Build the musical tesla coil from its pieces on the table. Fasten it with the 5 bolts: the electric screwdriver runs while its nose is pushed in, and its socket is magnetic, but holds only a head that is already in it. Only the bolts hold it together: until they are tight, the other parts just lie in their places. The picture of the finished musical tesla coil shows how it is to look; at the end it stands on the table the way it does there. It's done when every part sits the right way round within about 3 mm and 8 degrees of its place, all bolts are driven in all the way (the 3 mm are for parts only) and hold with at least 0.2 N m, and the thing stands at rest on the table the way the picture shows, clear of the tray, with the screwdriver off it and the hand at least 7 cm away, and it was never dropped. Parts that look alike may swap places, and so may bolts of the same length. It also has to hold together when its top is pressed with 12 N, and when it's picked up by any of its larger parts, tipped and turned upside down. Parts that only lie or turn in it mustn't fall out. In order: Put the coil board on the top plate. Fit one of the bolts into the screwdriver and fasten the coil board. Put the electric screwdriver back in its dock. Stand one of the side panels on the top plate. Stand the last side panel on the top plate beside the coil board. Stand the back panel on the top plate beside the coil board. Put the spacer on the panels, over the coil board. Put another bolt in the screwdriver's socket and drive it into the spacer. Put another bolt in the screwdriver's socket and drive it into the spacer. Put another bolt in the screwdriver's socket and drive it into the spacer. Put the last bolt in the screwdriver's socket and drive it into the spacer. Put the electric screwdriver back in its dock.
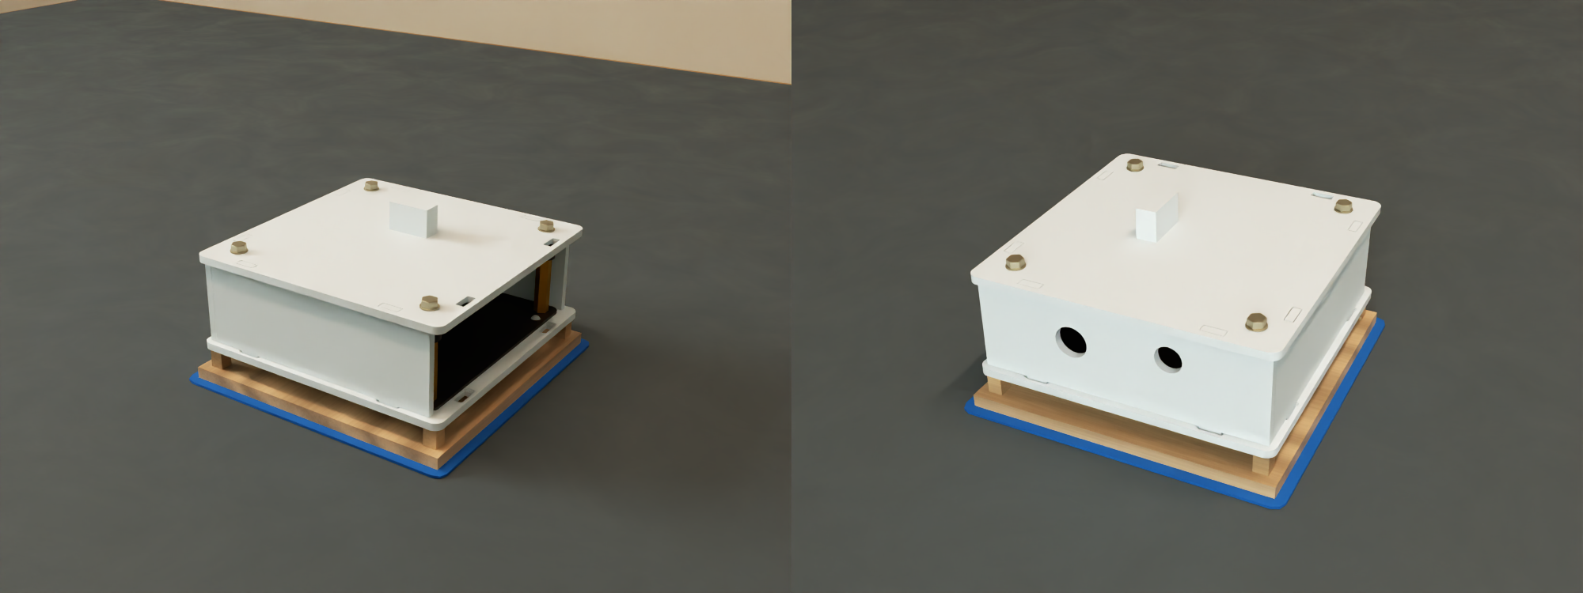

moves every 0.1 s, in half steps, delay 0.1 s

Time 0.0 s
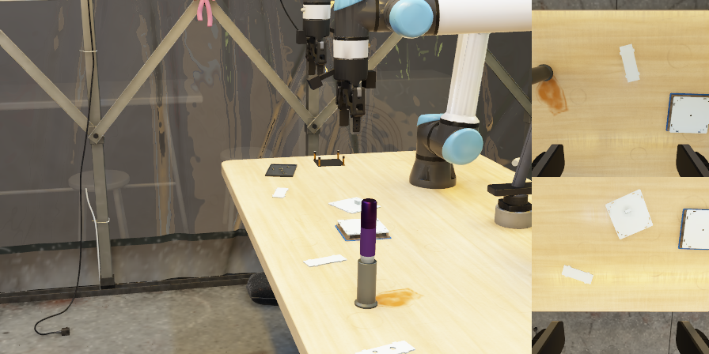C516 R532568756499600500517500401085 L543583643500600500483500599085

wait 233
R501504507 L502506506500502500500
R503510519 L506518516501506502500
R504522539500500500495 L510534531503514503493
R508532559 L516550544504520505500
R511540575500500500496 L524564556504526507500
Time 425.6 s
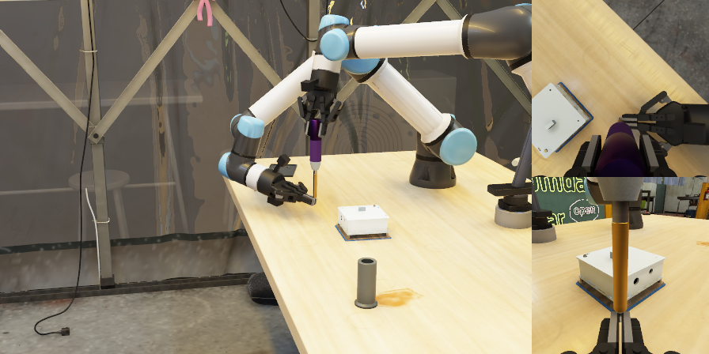C516 R527649722580520443442500419002 L530600719482595476418499557032

L500492500
hold
hold
hold
hold
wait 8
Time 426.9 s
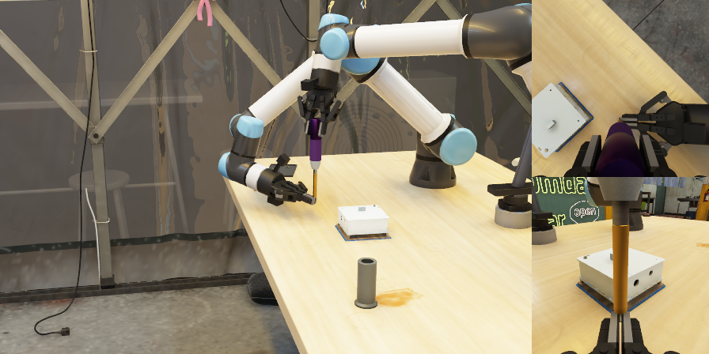C516 R527648722580520443442500419001 L530599719482595476418499557032

hold
hold
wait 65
R500500500500500500514
R500502500500500500507
hold
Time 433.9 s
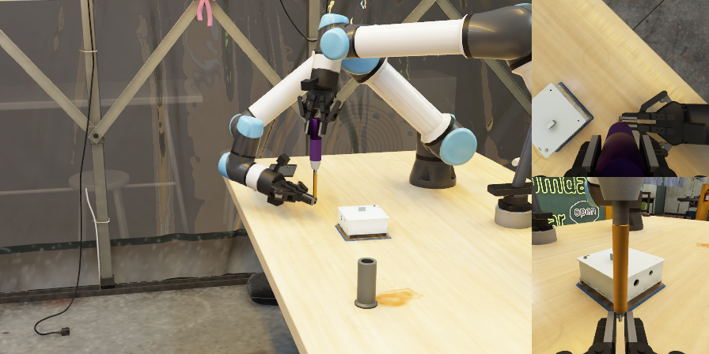C516 R527648722580520443442500419017 L530599719482595476418499557032

R500500500
hold
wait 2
R492498506
R479494515
R463490531498498504500
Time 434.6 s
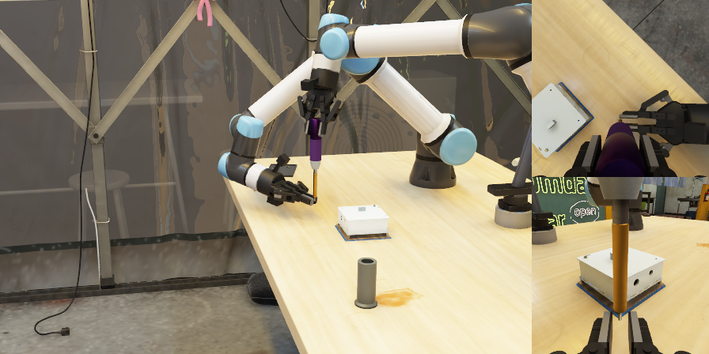C516 R527648722580520443442500419013 L530599719482595476418499557032

R453488550493496511500
R459488572485492526500 L502490499
R475492587477488541500 L503476495
R488492597472484553500 L516474476
R496494600471478559500 L531484450
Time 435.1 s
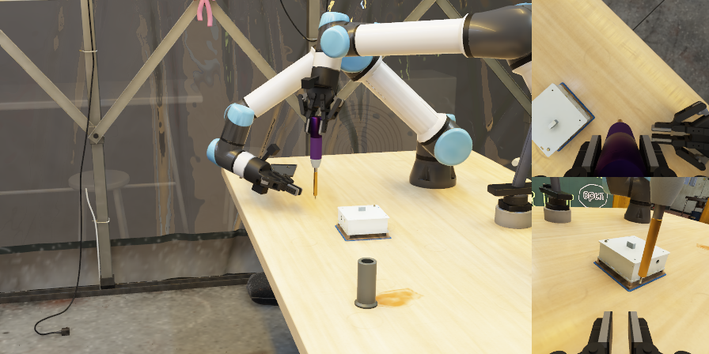C516 R517646738578529445448480417013 L530597718482595476418499557032

R500494602470472560500 L542492430
R503494602471470559500 L549494422
R505494604473466560500 L553496418
R503496602477462559497 L552494416
R502496604477460556500 L547500423
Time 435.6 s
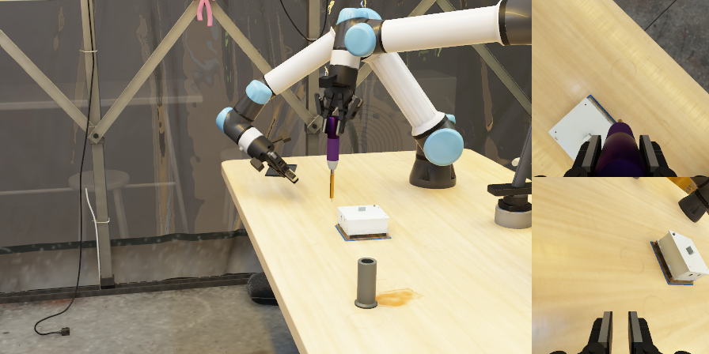C516 R517644766568554451492439421013 L541595700481595477418498558032

R502496604479456555500 L542508432
R502496601483454554500 L528518455
R502494601484452553500 L512524480
R500494602488448550500 L503520495
R502494604489444549500 L500508500
